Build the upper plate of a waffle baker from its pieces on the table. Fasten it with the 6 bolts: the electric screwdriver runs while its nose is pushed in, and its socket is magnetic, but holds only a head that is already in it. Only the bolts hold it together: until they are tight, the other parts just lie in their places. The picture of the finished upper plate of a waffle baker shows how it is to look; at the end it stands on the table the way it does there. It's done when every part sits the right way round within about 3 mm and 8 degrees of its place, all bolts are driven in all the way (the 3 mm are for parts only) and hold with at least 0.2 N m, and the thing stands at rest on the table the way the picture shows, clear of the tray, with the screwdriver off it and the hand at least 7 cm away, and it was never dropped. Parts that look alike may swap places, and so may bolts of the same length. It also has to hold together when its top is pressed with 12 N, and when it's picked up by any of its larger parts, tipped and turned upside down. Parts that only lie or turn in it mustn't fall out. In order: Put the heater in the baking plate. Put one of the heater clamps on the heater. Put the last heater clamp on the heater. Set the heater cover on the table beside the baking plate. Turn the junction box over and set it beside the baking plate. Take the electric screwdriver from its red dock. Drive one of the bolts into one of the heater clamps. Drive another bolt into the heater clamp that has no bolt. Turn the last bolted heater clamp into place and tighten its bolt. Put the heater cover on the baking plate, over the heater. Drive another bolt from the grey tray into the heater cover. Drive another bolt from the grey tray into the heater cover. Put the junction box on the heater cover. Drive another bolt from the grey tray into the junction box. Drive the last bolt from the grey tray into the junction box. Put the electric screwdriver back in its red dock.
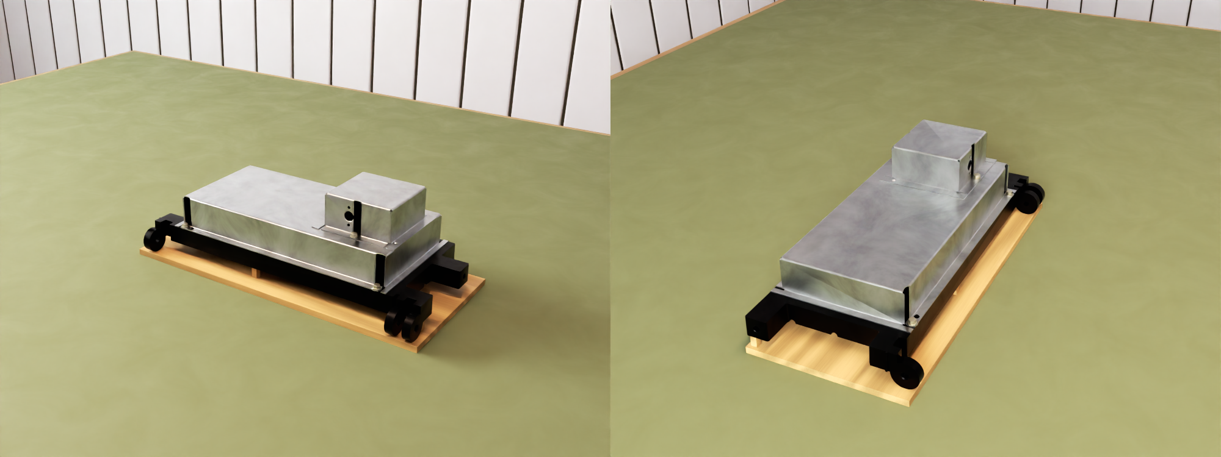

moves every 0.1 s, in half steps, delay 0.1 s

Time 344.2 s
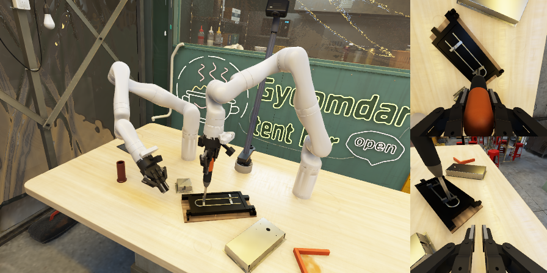C525 R474656452565561455443501418012e400560547 L518628452497600500449498414035e586520483

hold
hold
hold
hold
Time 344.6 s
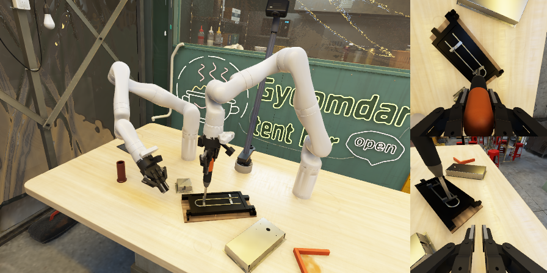C525 R474656452565561455443501418012e400560547 L518628452498600499449498414035e586520483

hold
hold
hold
hold
